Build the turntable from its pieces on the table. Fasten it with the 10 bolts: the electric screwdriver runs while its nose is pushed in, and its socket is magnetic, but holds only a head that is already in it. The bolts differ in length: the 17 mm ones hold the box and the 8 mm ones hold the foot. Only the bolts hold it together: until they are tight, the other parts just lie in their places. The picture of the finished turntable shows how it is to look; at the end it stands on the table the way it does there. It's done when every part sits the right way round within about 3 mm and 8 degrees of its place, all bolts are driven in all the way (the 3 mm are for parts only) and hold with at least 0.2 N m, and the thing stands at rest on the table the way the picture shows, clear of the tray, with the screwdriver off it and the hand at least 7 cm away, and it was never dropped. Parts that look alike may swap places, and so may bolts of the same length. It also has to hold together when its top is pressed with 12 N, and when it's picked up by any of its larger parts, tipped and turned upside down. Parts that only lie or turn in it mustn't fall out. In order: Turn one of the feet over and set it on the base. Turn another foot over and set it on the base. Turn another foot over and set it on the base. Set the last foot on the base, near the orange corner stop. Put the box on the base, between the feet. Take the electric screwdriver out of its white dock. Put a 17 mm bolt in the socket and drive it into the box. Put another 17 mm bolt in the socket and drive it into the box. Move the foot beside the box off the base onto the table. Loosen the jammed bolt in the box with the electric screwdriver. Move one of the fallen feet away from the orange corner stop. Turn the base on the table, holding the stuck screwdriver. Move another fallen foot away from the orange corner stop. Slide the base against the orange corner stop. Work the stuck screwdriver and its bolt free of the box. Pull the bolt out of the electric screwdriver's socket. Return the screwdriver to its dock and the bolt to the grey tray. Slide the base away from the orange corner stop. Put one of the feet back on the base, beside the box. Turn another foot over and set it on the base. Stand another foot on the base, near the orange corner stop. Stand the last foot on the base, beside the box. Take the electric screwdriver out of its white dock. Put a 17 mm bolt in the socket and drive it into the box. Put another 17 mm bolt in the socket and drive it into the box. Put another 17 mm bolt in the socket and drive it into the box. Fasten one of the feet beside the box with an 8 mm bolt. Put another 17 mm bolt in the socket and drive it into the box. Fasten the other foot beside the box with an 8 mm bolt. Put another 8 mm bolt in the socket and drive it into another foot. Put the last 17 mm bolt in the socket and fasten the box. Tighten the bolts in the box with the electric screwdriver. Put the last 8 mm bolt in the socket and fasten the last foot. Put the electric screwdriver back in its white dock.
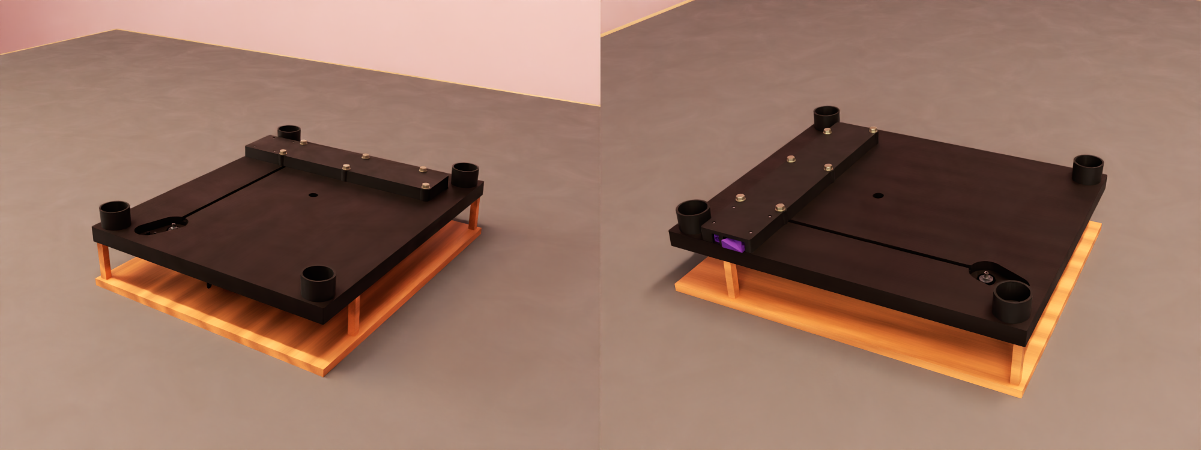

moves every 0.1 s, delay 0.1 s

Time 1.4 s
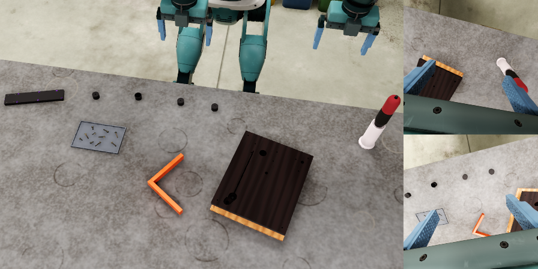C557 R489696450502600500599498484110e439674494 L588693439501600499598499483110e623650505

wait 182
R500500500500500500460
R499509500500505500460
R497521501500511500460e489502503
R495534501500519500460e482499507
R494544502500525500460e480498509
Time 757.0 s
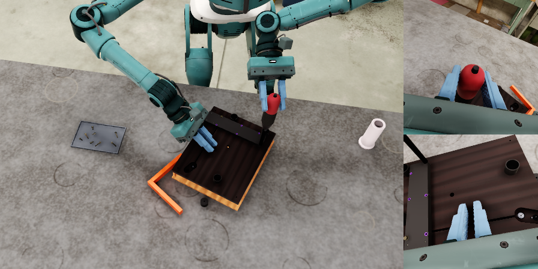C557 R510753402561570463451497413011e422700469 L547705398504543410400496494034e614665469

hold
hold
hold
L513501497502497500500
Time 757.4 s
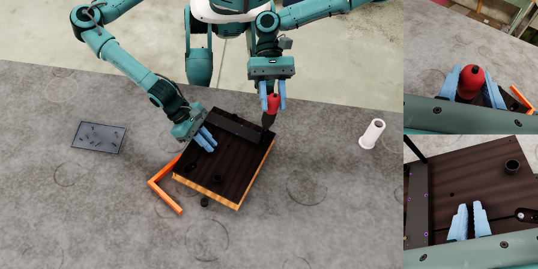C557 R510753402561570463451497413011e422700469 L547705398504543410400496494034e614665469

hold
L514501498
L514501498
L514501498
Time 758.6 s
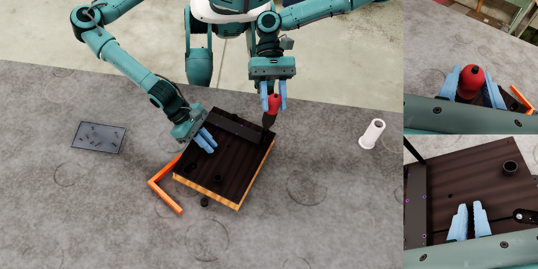C557 R510753401561569462450497413012e422700469 L548705398504543410400495494034e614665469

hold
hold
hold
hold
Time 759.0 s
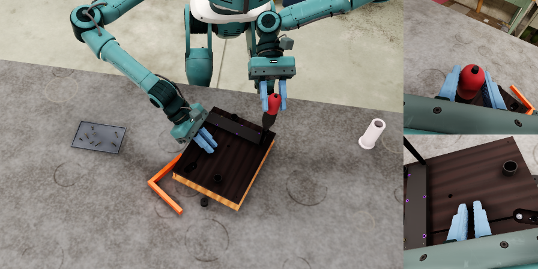C557 R510753401561569462450497413012e422700469 L548705398504543410400496494034e614665469

hold
hold
hold
L514501498501498499500
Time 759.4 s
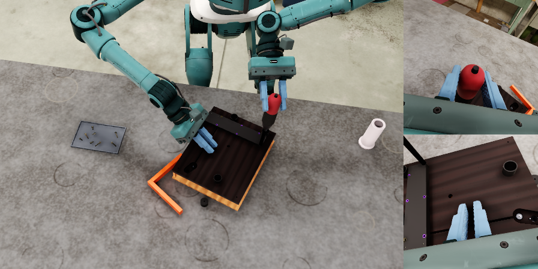C557 R510753401561569462450497413012e422700469 L548705398504543410400496494034e614665469

hold
hold
L514501497
L515501497501497500500
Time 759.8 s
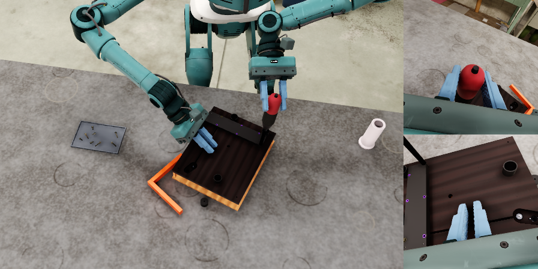C557 R510753401561569462450497413012e422700469 L548705398503543410400495495034e615665469

hold
hold
hold
hold
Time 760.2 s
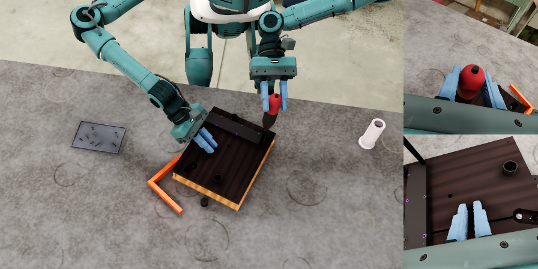C557 R510753401561569462450497413012e422700469 L548705398502544410400495495034e615665469

hold
hold
hold
hold
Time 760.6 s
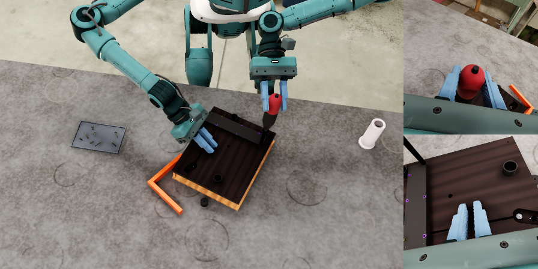C557 R510753401561569462450497413012e422700469 L548705398502544410400495495034e615665469

hold
hold
hold
hold
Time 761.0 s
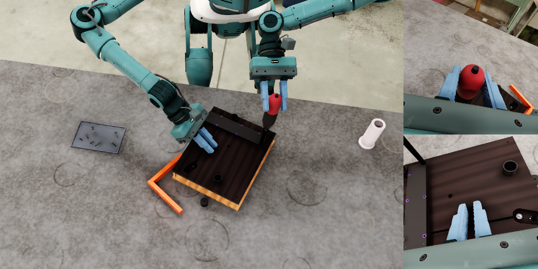C557 R510753401561569462450497413012e422700469 L548705398502544410400495495034e615665469

hold
hold
hold
hold
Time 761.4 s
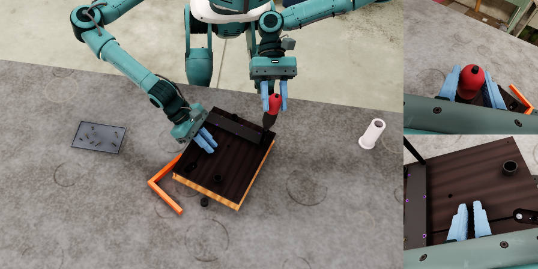C557 R510753401561569462450497413012e422700469 L548705398502544410400495495034e615665469

hold
hold
hold
hold
